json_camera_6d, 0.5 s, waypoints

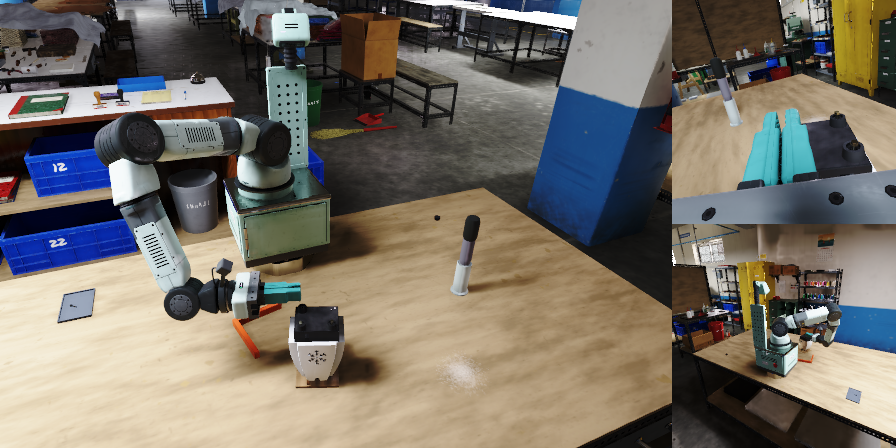R -85 141 926, 100 -5 5, 7 51 -85, 6. Camera 797, 1 -86 -52
{"arm": {"position": [-0.085, 0.141, 0.926], "rotation": [-0.018, -0.856, -0.517, 0.071, 0.515, -0.854], "gripper": 0.006}}

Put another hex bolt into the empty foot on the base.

{"arm": {"position": [-0.080, 0.152, 0.924], "rotation": [-0.018, -0.856, -0.517, 0.069, 0.515, -0.854], "gripper": 0.004}}
